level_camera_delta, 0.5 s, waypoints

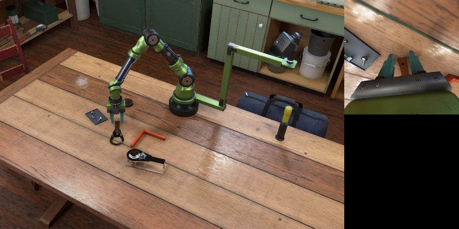R -254 1336 1507, 0 100 0, 100 0 9, 41. Camera 1348, 2 65 76, 100 -3 0

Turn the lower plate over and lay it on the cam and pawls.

R500500500500500500491
